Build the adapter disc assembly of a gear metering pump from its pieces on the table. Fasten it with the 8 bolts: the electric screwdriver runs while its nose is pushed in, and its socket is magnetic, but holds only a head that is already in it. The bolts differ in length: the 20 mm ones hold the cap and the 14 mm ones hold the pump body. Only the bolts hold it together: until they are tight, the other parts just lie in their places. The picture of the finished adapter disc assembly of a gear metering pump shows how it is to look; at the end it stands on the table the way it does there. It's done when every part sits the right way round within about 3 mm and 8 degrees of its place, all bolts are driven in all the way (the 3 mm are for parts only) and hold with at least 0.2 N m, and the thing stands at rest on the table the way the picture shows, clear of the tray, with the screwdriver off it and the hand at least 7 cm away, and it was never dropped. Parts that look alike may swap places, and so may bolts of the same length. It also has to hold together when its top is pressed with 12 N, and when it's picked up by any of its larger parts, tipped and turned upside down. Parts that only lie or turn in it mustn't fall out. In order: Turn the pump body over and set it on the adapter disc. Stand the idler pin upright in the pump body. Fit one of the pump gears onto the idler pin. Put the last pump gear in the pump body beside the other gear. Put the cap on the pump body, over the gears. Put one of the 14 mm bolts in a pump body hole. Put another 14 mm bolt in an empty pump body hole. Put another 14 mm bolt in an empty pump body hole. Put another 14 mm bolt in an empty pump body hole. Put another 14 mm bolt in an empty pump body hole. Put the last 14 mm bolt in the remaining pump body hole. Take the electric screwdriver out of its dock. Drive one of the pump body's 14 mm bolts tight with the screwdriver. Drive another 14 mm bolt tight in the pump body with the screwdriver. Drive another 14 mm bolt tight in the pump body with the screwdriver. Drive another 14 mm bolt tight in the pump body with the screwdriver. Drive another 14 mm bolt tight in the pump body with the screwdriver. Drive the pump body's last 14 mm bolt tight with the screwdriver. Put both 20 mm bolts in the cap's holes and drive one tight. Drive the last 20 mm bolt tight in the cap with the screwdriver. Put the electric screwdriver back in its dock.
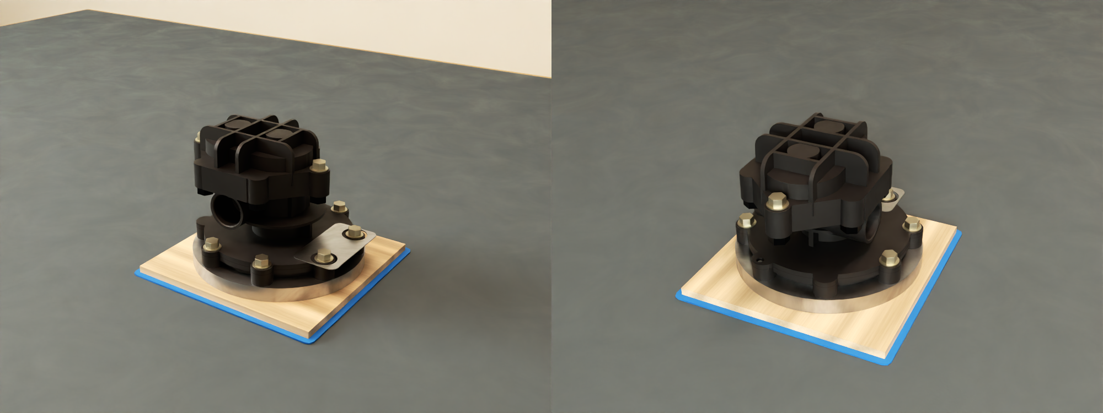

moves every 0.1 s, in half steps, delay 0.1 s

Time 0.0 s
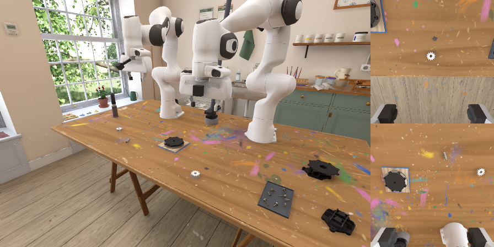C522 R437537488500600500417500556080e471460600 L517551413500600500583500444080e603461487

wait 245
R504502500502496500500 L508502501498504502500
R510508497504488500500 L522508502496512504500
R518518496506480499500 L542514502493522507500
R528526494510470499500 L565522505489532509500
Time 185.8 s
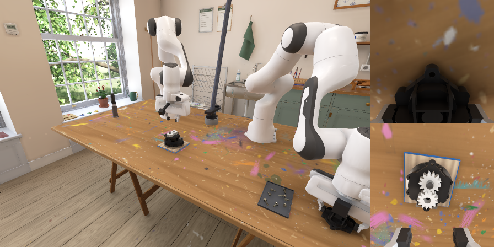C522 R482588477500600500412500548047e468465569 L618621350500600500559500419072e619490434

R425456542501484506500 L455448538500498500500
R416452547501482506500 L436464556502496500500
R414452549501480508500 L426478569502494500500
R414454549501480508500 L428484570
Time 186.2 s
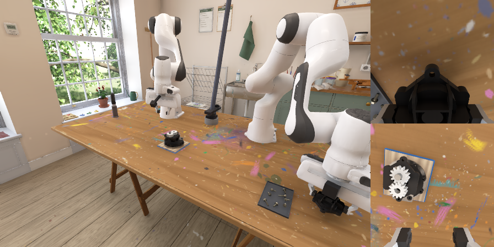C522 R467580485496600499407496537047e467461582 L610611358500600500560500420072e616480443

R416454547501480506500 L426486571502496500500
R416452547501478506500 L424484569502496500500
R418448547502474504500 L420482571500496500500
R418446547502474502500e496504573 L418484573500496500500
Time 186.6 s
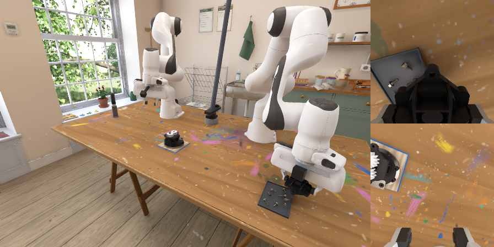C522 R449570495492600497403492522047e468460598 L594607372500600500563500423072e610474452

R424444549502474496500 L418486573502496500500
R428442550501476492500 L420484571502494500500
R428440552501482492500 L422486571
R426440554503490492500 L422486571500496502500
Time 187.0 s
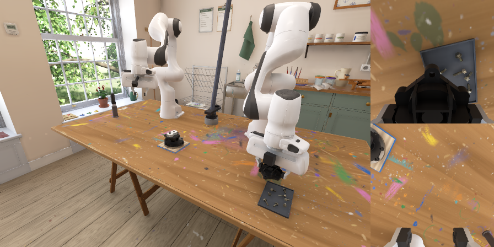C522 R433558506495600496400495502047e467461613 L577604388501600500566499425072e605469461

R425444557 L424486571500496502500
R421448557504500498500 L422484571500496500500
R426454554506502499500 L422484571502496500500
R436462548 L422484573502496500500
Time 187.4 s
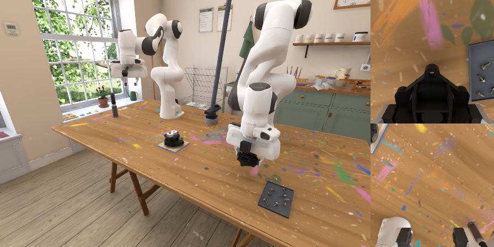C522 R417547517499600497400499497047e468464623 L560601403500600499569499428072e602466469

R453472536504502500500 L424484571500496500500
R468480525 L422484571500496500500
R483490513 L422486571502496500500
L420486571502496500500
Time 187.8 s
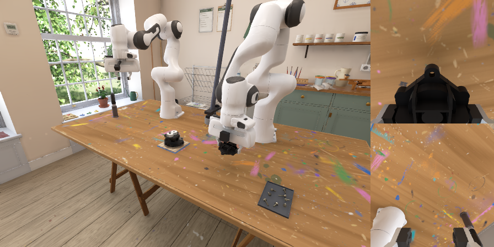C522 R407540525500600500400500498047e469464626 L544597418501600499572499430072e599464477

L420486571500496502500
L420486571500496502500
L420488571500496500500
L420488571502496500500
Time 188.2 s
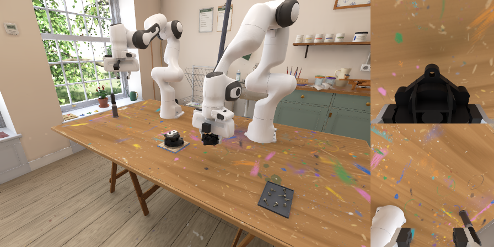C522 R406540526500600500400500498047e469464626 L527594433500600499574499433072e596463481

L420488571500496502500
L424486569500496502500
L424484571500496500500
L422480569502496500500
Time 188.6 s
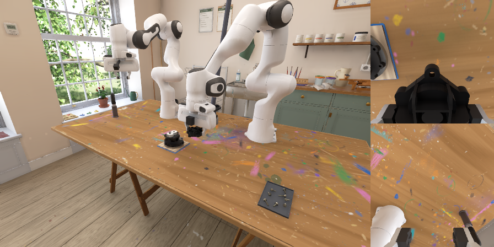C522 R406540526500600500400500498047e469464626 L510592448501600499577499436072e591465482

L418482571502496500500
L418488571500496502500
L424498569500496502500e460520483
L433510560500496502500
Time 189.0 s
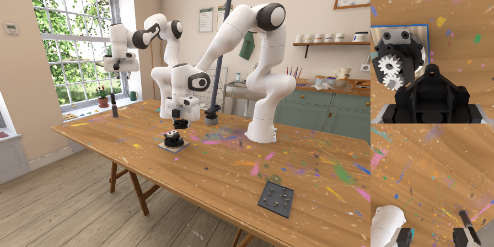C522 R406540526500600500400500498047e469464626 L493588462501600500579499439072e585467482

L451528540
L472546526
L489550511
L494540503
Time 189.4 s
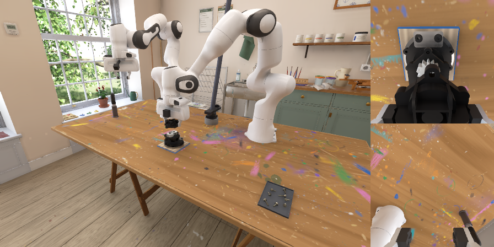C522 R406540526500600500400500498047e469464626 L483594472501600500580499440072e576472477

L498522498
L502508498500498500500
hold
L500500498500500500500
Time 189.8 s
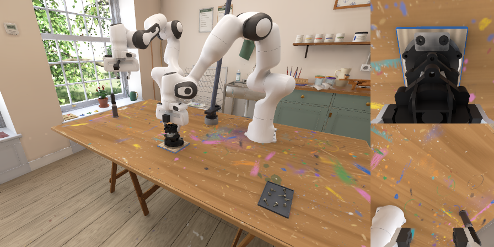C522 R406540526500600500400500498047e469464626 L482599472500600500580500440072e573475476

L500500500
hold
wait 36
L500506500
L500514502
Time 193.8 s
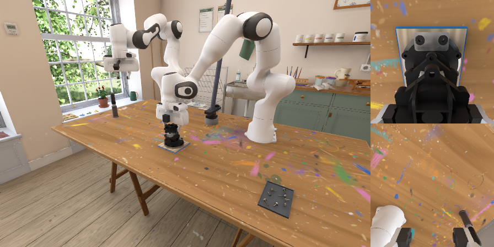C522 R406540526500600500400500498047e469464626 L482599472500600500580499441072e573475476

L500518502
L498518502
L500512500
L500506500
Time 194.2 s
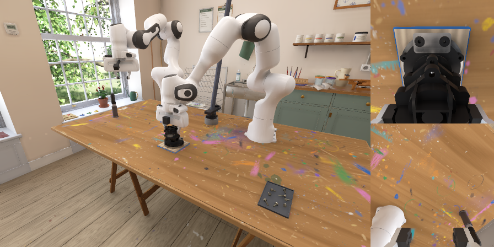C522 R406540526500600500400500498047e469464626 L482602472501600500580499440072e571476475

L500502500
L500504500
L500504500
L500506500
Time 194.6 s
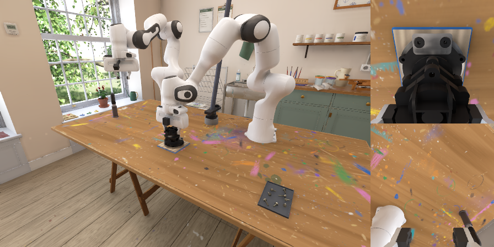C522 R406540526500600500400500498047e469464626 L482603472501600500580499440072e570477474

L500506502
hold
hold
hold
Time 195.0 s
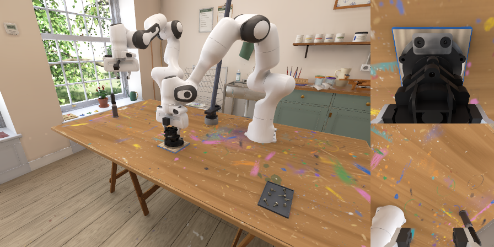C522 R406540526500600500400500498047e469464626 L482603473501600500580499440072e570477474

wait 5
L500504500
L500500500
L502498500
hold
L500500500
L500502500
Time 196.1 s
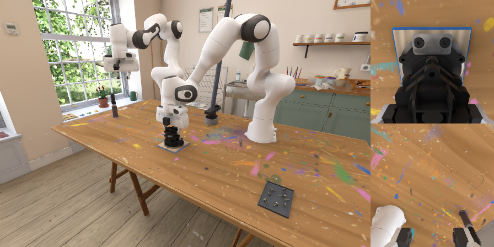C522 R406540526500600500400500498047e469464626 L482603473500600500580500440072e571477475

hold
L500502500
hold
L500500498
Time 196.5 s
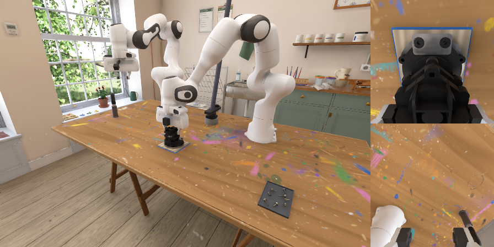C522 R406540526500600500400500498047e469464626 L482604473500600500580499441072e570477474

L500500498
hold
L502502500
L500502500
hold
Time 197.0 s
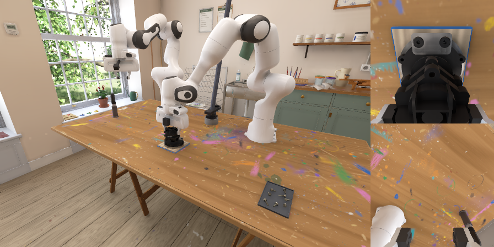C522 R406540526500600500400500498047e469464626 L482604472500600500580500441072e570477474

hold
L500500500
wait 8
L500502500
hold
L500502500
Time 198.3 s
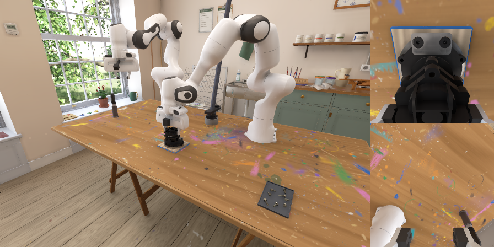C522 R406540526500600500400500498047e469464626 L482604472500600500580500441072e570477474

hold
L500502502
L498502502
L498504500
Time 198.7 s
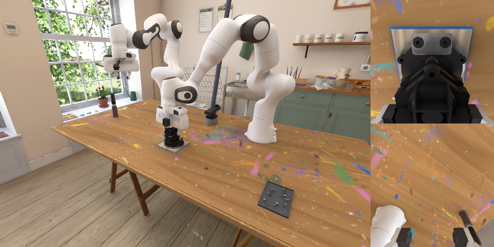C522 R406540526500600500400500498047e469464626 L482604472500600500580500441072e570477474

hold
L502504500
hold
hold
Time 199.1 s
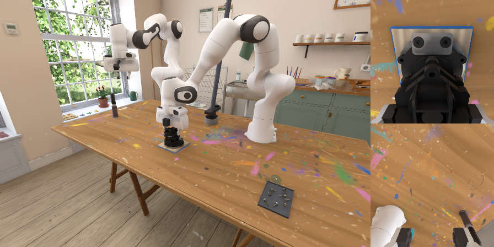C522 R406540526500600500400500498047e469464626 L482605472500600500580500441072e570477474

hold
L500506500
hold
hold
hold
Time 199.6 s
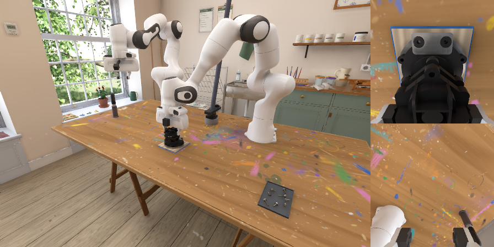C522 R406540526500600500400500498047e469464626 L482605472500600499580500441072e570477474

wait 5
L502504500
L502500500
L500496500
L500492500
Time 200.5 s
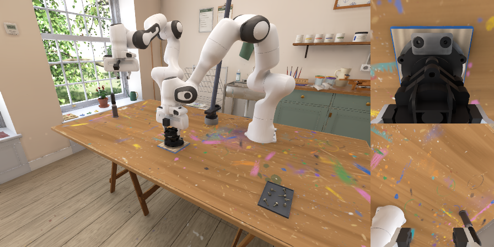C522 R406540526500600500400500498047e469464626 L482605472500600500580500440072e570477474

L500488500
L500484500
L500482500
L500478500
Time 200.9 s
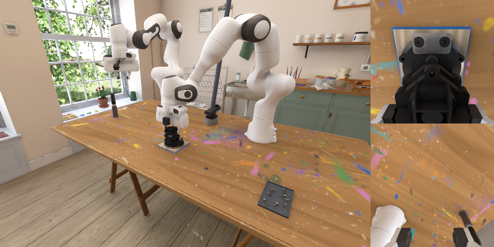C522 R406540526500600500400500498047e469464626 L482602472500600500580500440072e571476475

L500478500500504500500
L500484500500520500500
L500494500500536500500
L500500500500548498500
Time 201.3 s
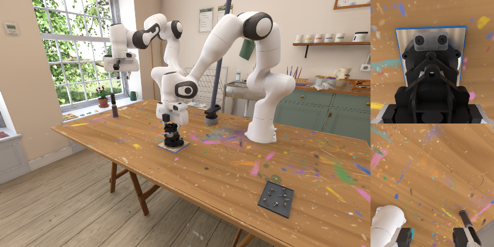C522 R406540526500600500400500498047e469464626 L482598472500600500577500436072e573474476

L500500500500554500500
L500498500502560500500
L500500500502564500500
L500500500500570500500
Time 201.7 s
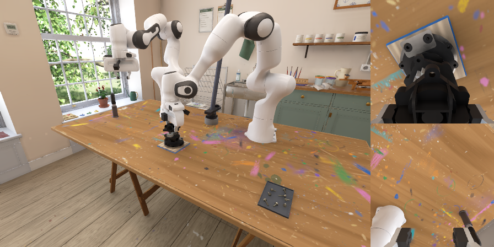C522 R406540526500600500400500498047e469464626 L482598472500600500546500411072e574475474

L500500500500576500500
L500500500500580500500
L500500500500584500500e504508474
L498500500500586500500
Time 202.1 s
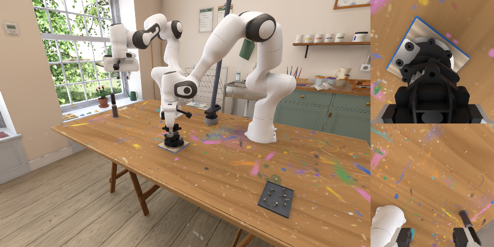C522 R406540526500600500400500498047e469464626 L482598472500600500491500400072e574475470

L498500498502588500500
L500500498502588500500
L500500498500588500500
L500500500500586500500
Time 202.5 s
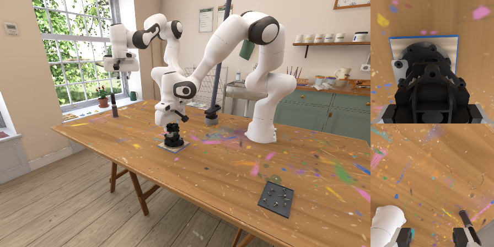C522 R406540526500600500400500498047e469464626 L482598472500600500438500421072e576477465

L500500500500584500500
L500500500502582500500
L500500500502578498500
L500500500500572500500
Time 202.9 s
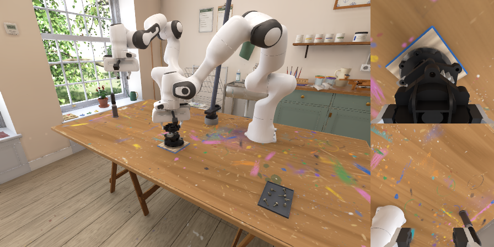C522 R406540526500600500400500498047e469464626 L482598472500600500402500482072e577479460

L500502500500568500500
L500500500500562500500
L500500500500556500500
L500500500500550500500
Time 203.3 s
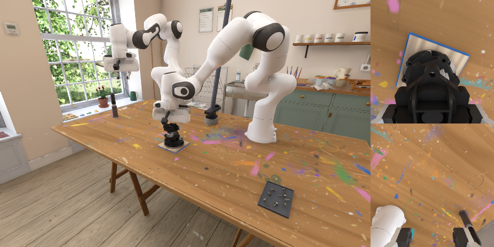C522 R406540526500600500400500498047e469464626 L482598472500600500405500533072e578481456

L500500500502540498500e504512480
L500498500500522500500
L500498500500508500500
L500500500
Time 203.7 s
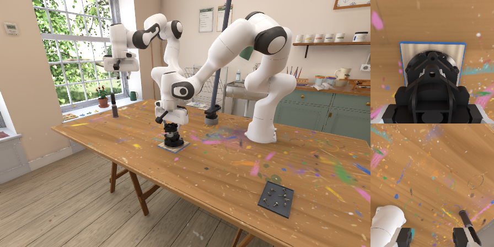C522 R406540526500600500400500498047e469464626 L482598472500600500419500559072e579483452

hold
hold
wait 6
L500500500500502500500
hold
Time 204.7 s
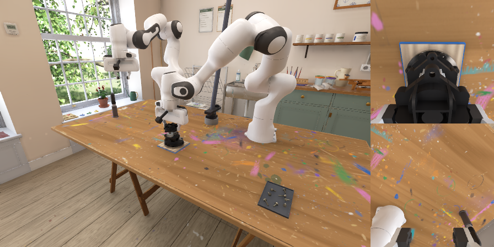C522 R406540526500600500400500498047e469464626 L482598472500600500419500559072e579483452

L500500500500500500500
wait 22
L500502500
L500510500
L500520502500500502500
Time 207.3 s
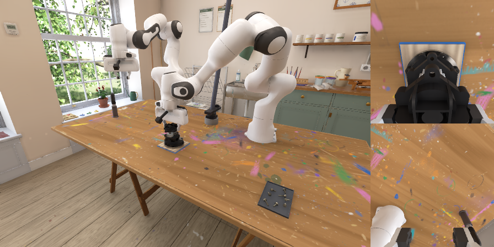C522 R406540526500600500400500498047e469464626 L482599472500600500420500560072e579483452

L502522502
L502518502500500502500
L500512500
hold
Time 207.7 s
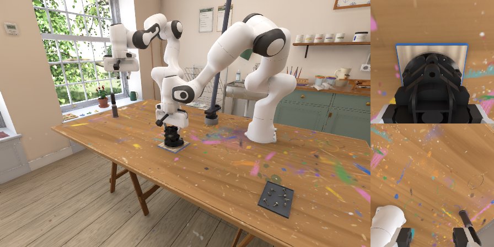C522 R406540526500600500400500498047e469464626 L482603472499600500420499559072e577485451

L500504500
L500504500
L500504500
L500502500
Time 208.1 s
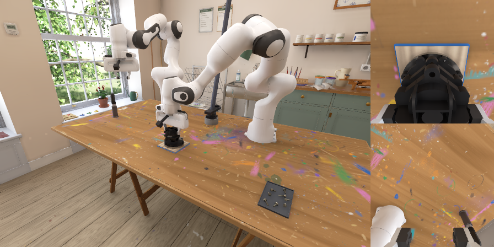C522 R406540526500600500400500498047e469464626 L482604473499600500420499560072e576486451

hold
hold
hold
hold
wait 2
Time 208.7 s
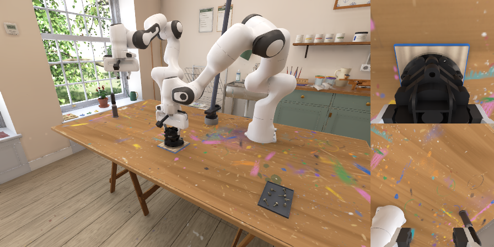C522 R406540526500600500400500498047e469464626 L482604473499600500420499559072e576486451

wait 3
L500502500
hold
L500504500
hold
hold
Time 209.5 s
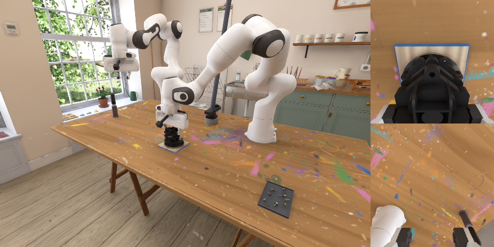C522 R406540526500600500400500498047e469464626 L482604472499600500420500559072e576486451

hold
L502506500
L502506502
L500506502
hold
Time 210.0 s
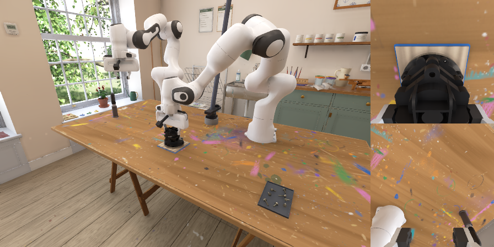C522 R406540526500600500400500498047e469464626 L482604472499600500420500559072e576486451

hold
L500506500
hold
hold
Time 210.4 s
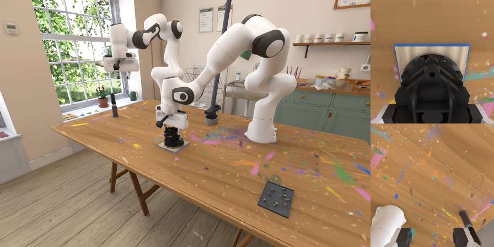C522 R406540526500600500400500498047e469464626 L482604472500600500420500560072e576486451

hold
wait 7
L500502500
L500500502
L500500500
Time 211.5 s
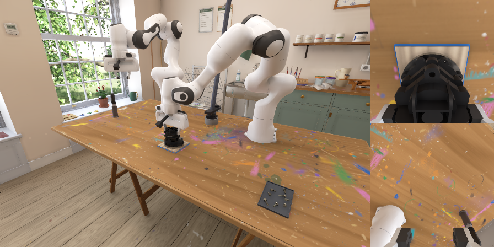C522 R406540526500600500400500498047e469464626 L482604472500600500420500560072e576486451

L500502500
L500504498
L500504498
hold
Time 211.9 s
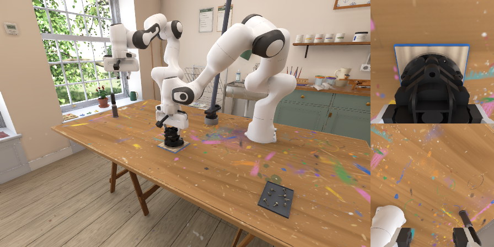C522 R406540526500600500400500498047e469464626 L482604472500600500420500559072e576486451

L500506500
hold
L500504502
L498500502
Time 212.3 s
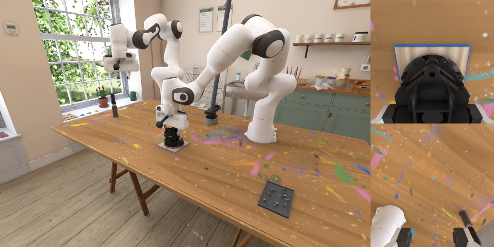C522 R406540526500600500400500498047e469464626 L482605472500600500420500559072e576486451

hold
hold
L500500498
hold
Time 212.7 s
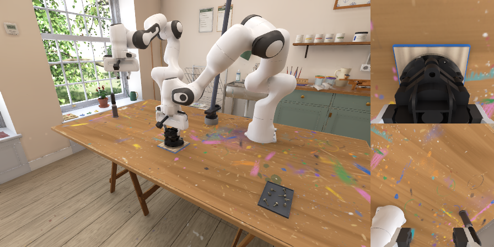C522 R406540526500600500400500498047e469464626 L482605473499600500420499559072e576486451

hold
hold
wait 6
L500502500
L500506500
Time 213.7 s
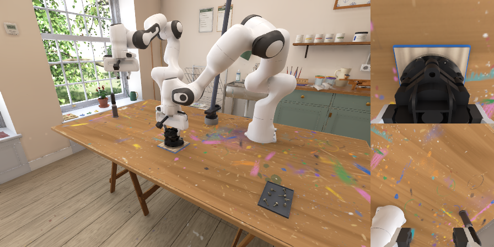C522 R406540526500600500400500498047e469464626 L482605472499600500420499559072e576487451

L500510502
hold
L500504502
hold
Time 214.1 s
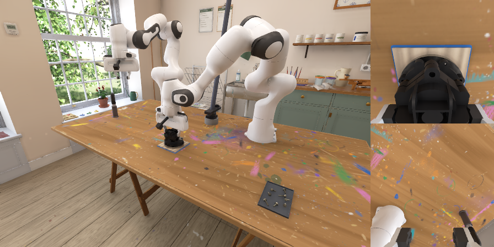C522 R406540526500600500400500498047e469464626 L482607473499600500420499560072e575487450

L502502500
hold
hold
hold
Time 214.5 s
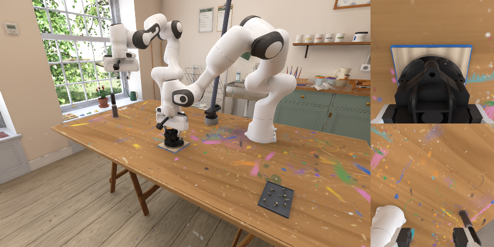C522 R406540526500600500400500498047e469464626 L482607473499600500420499560072e575487450

hold
hold
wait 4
L500502500500500500514
hold
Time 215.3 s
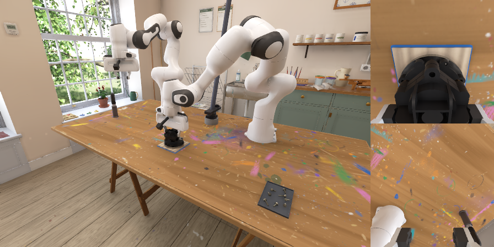C522 R406540526500600500400500498047e469464626 L482607473499600500420499559072e575487450

hold
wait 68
L500498500
L500484500
L500466500
